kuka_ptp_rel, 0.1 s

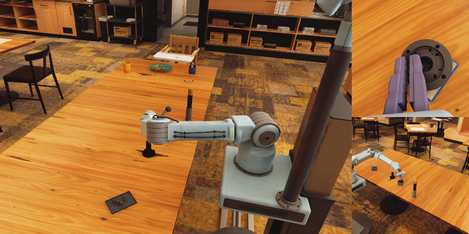R joints -19 90 -68 91 -139 -41 90, 528 -322 84, -29 -77 -57, -94 35 0, 4. Torso joints 584. Base. Camera 219 942 881, 17 -85 -49, -97 -22 4

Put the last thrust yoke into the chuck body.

PTP_REL {A1 0.05, A2 0.10, A3 0.02, A4 -0.09, A5 0.04, A6 0.00, A7 0.04}
GRIP(0.0)
